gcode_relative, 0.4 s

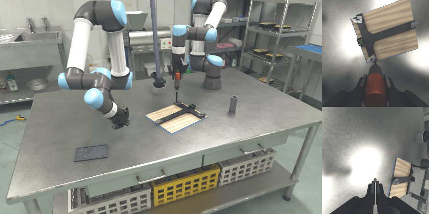R 471 -348 80, -38 52 -77, -42 64 64, 2. L 263 27 207, -1 0 -100, 0 -100 0, 35. Camera 1451 -522 700, -82 31 -48, 35 94 0

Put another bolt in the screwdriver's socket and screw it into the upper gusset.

T1 G91 G1 X-10.3 Y20.7 Z3.0 A-4.7 B9.4 C-12.8 S0.1
T2 G91 G1 X-0.6 Y0.1 Z-0.8 A0.0 B0.0 C0.0 S0.3
